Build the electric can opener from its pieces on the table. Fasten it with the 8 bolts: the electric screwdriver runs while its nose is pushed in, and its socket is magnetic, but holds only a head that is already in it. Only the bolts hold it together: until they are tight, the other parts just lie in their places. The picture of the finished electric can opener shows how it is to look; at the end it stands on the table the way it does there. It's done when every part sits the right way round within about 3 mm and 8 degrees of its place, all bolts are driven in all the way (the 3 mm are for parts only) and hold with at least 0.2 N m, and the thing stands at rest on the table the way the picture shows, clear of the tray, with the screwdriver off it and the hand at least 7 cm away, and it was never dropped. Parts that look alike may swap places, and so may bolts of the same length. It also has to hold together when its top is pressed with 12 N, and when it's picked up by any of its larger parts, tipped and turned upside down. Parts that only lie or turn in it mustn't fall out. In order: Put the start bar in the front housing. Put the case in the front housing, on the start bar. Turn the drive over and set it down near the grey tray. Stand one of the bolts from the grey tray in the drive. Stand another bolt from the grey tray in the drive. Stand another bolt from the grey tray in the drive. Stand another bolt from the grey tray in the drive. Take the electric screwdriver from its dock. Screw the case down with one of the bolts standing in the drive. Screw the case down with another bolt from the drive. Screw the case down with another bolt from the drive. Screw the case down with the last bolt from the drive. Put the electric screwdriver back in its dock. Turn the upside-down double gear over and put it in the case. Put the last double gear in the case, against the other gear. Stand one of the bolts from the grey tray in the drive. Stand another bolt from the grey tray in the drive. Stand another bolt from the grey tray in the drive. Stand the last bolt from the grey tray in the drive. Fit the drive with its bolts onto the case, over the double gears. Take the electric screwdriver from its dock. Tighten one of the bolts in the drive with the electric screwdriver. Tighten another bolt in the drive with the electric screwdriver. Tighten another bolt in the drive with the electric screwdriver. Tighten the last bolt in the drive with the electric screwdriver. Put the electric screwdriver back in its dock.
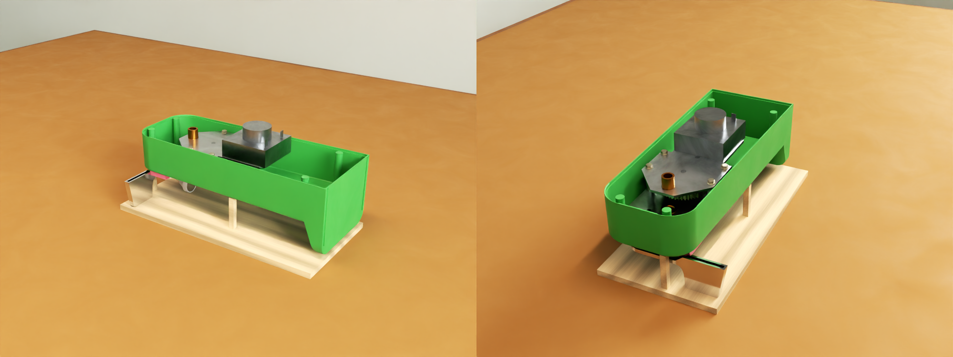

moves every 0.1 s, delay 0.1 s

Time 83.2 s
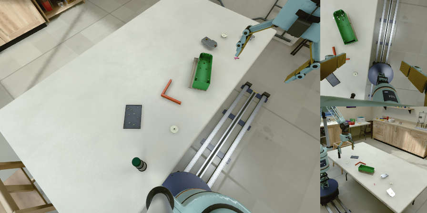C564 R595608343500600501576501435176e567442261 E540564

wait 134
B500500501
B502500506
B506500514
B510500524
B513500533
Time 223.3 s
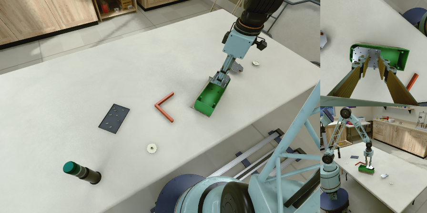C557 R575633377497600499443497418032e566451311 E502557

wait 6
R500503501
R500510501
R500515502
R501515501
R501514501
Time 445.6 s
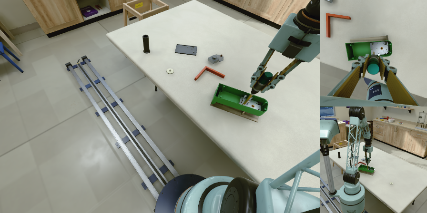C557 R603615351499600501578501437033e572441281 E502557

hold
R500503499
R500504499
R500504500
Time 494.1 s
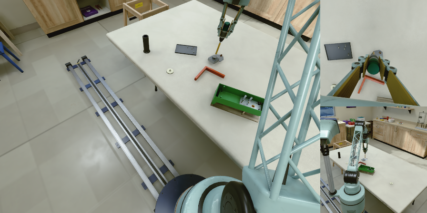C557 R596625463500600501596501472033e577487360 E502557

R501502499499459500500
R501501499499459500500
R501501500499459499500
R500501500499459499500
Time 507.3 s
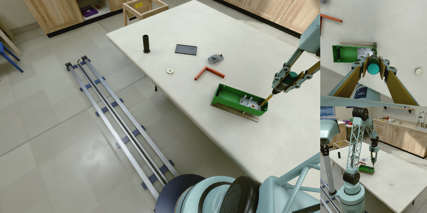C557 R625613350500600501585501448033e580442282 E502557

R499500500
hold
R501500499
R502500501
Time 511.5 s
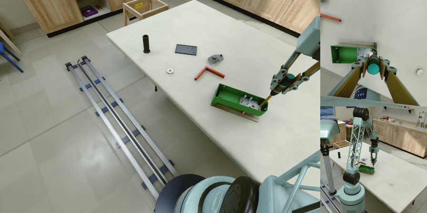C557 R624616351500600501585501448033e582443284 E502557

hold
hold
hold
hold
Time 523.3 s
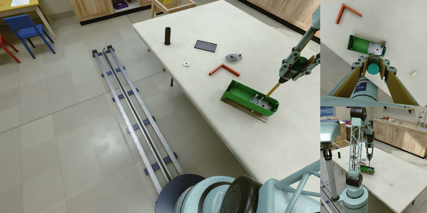C557 R621597354500600500588500453033e573439275 E502557

R473490539
R470490542
R468489544
R468490545
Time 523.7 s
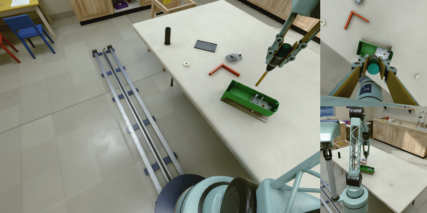C557 R609593370501600499588499453033e571441283 E502557

R468492545
R468493545
R468493544
R468493543
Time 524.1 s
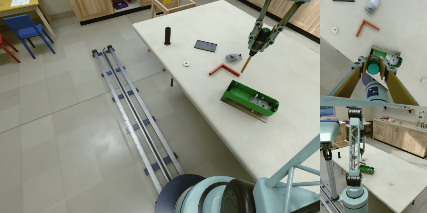C557 R596589388500600499588499453033e568444294 E502557

R468494543
R468496543
R468497544
R468496544
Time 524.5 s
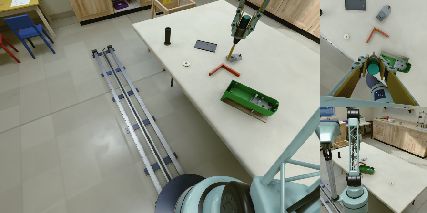C557 R583587406500600499588499453033e564448306 E502557

R468495545
R468496545
R468497544
R468497544
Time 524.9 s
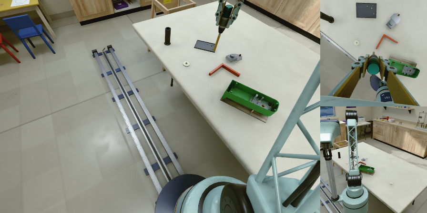C557 R569586424500600499588500453033e560455319 E502557

R466497543
R466497542
R467498543502500500500
R468499543
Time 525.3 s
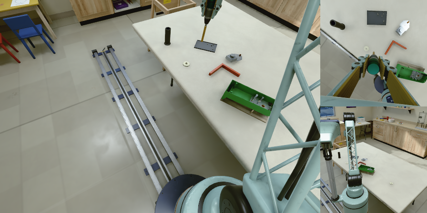C557 R555584441500600499588500453033e554463333 E502557

R468500544
R468501544
R468502545
R467503546
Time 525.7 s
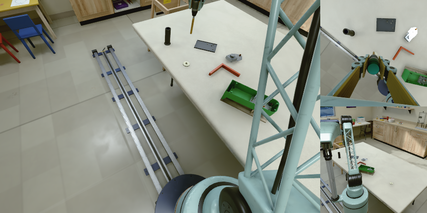C557 R542584459500600499588499453033e547475348 E502557

R468504546
R468505546
R469506546
R469508544
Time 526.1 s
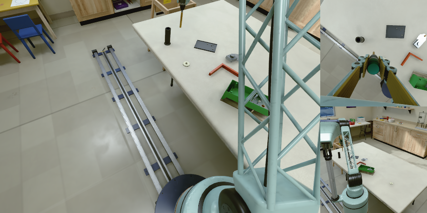C557 R529585478500600499588499453033e540493365 E502557

R470511541
R474515537
R481520528
R489522519
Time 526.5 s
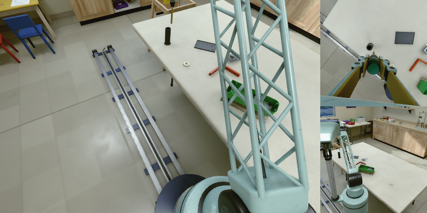C557 R517590494500600499588500453033e533514380 E502557

R495519509
R499513503
hold
hold
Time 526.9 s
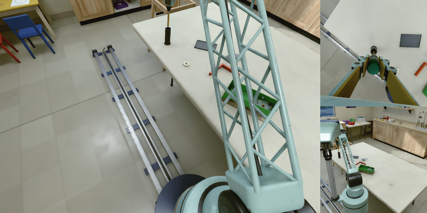C557 R515598497500600500588500453033e533517381 E502557

R501498500
hold
hold
hold
hold
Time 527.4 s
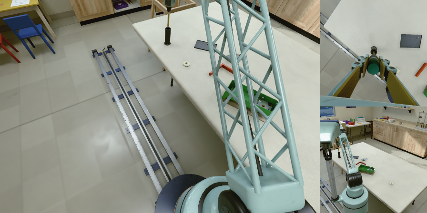C557 R515598497499600501588501453033e533516381 E502557

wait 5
R500502500
R500509501
R500519501
R499529499
R499535498
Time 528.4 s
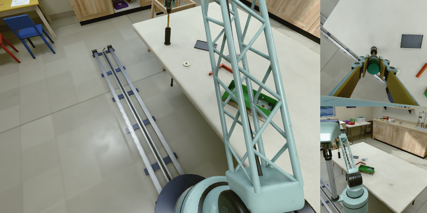C557 R515603497499600500588501453033e533517382 E502557

R499538498
R499536499
R499531500
R500524500
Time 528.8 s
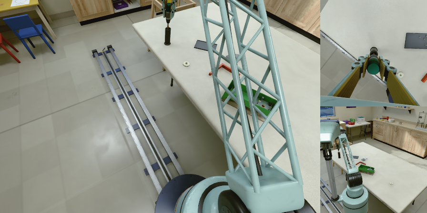C557 R515619497499600500588501453033e532519382 E502557

R500515501
R500509500
R501506499
R501506499
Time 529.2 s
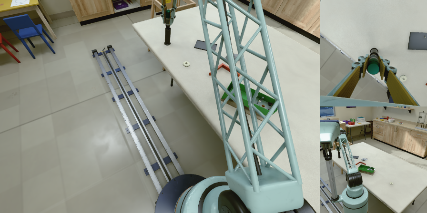C557 R514625497499600500588501453033e532520383 E502557

R501504500
hold
hold
hold
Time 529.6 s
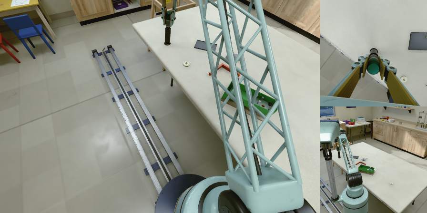C557 R515627497499600501588501453033e532520383 E502557

hold
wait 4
R499500500500500500515
hold
hold
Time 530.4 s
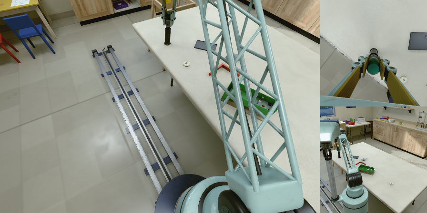C557 R515627497500600501588500453033e532520383 E502557

hold
hold
hold
hold
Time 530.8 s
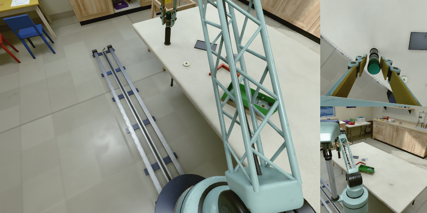C557 R515627497500600501588501453048e532520383 E502557

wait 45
R500499500
R501494500
R501488500
R501483500
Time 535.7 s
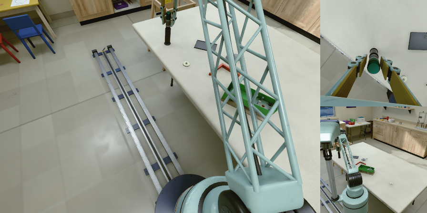C557 R515625497500600501588501453048e532520383 E502557

R500481500
R500479500
R500478500
R500476500
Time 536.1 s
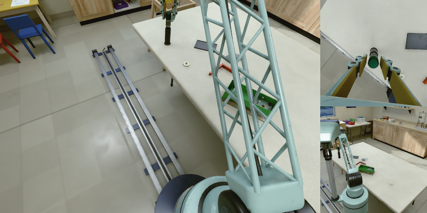C557 R515616497500600501588501453048e533517382 E502557

R500474500
R501472499
R501472499500500500508
R503476497499500501500
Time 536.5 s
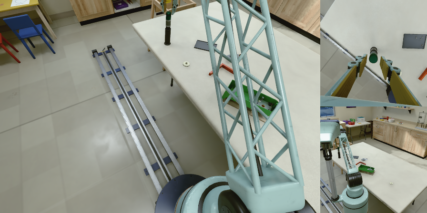C557 R515605497500600501588501453048e533515380 E502557

R505481493497501502500
R511491484493502505500
R515499474490503507500
R520507467487505510500
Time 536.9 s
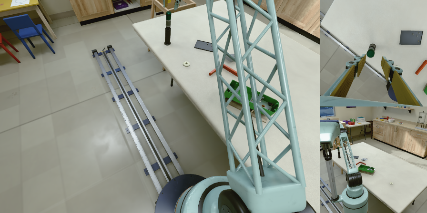C557 R519600491494600494587502451056e537513379 E502557

R521512463485506511500
R522516463484506512500
R521517464484505512500
R521520465483505513500
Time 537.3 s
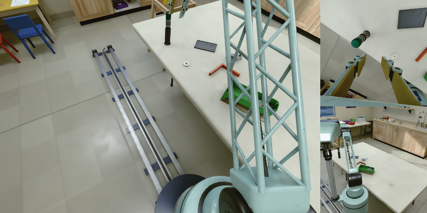C557 R526605478480596479583505444056e547511379 E502557

R519522467483505513500
R518524470483506512500
R517526471483506512500
R517529471483505512500
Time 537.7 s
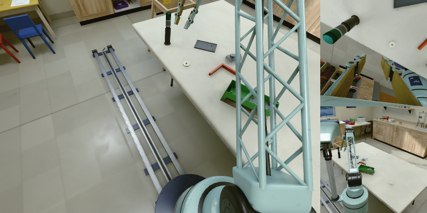C557 R534614465463585463577506436056e559515382 E502557

R518531470483505513500
R517534470484505512500
R516538471484505512500
R514542473485505512500
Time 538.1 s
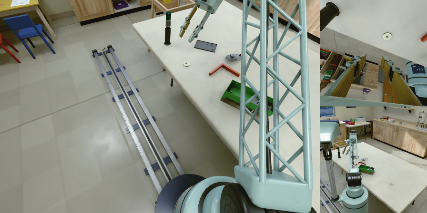C557 R541629451445566449571504429056e573528388 E502557

R513545477486505511500
R510545482488504509500
R506544488491502506500
R503539494495501503500
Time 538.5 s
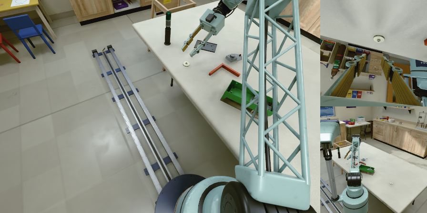C557 R546647443434549443566500425056e582545393 E502557

R501532497
R502522499
R501515499
R501508500
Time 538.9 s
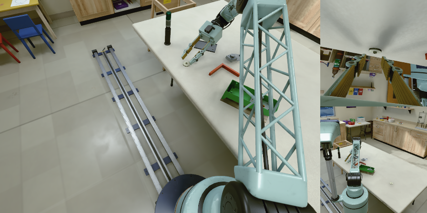C557 R546657442434547442566500425056e583553396 E502557

R500503500
R500500500500500500500
R500499500
hold
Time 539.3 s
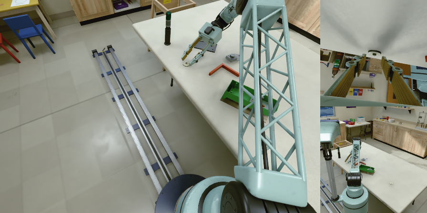C557 R546658442434547442566500425056e583553396 E502557

hold
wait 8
R500501500
R500504500
R500506501
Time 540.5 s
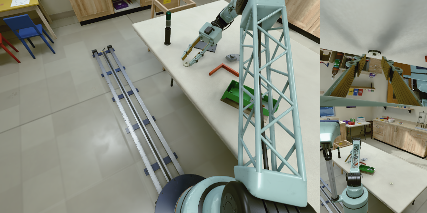C557 R546658443434547442566500425056e584554396 E502557

R500506501
R500505500
hold
hold
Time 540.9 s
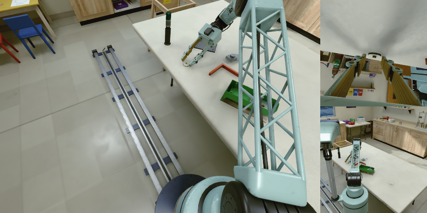C557 R546660443434547442566500425056e584555396 E502557

R500500500500500500487
hold
hold
hold
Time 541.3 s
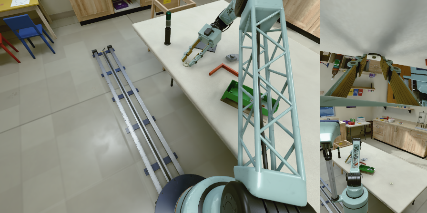C557 R546660443434547442566500425045e584555396 E502557

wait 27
R500499500
R500493500
R500486500500501499500
R501483501500502496500
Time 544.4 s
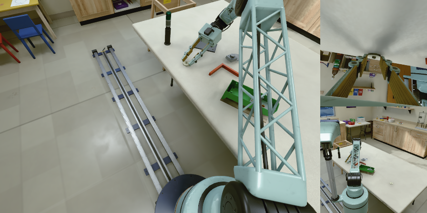C557 R546658443434547442566499424045e584553396 E502557

R503484501501504492500
R504489502501507486500
R506492501501511479500
R508496502501513474500
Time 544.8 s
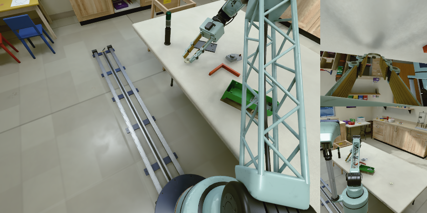C557 R548653443437559449556488418045e582538391 E502557

R509496502501514472500
R508498504501514471500
R507497503502513471500
R507498503502513470500
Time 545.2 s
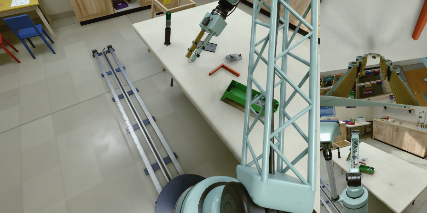C557 R551652444454579460530472409045e576519383 E502557

R508498502502513470500
R508500502502513470500
R508500502501513470500
R507500503501514470500
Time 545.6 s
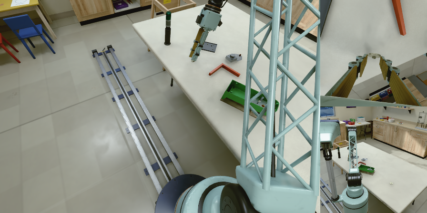C557 R555652445480592468498467406045e564507377 E502557

R506501502501514470500
R507500502501513470500
R507502503501513470500
R507503502500513470500
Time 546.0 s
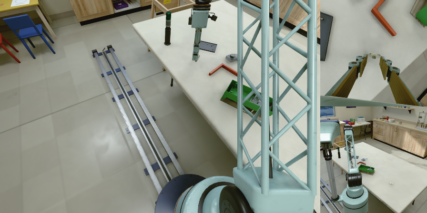C557 R558652446506595469470473409045e555505375 E502557

R507504502500513471500
R507504502500513472500
R507505502500512473500
R505507501499509477500
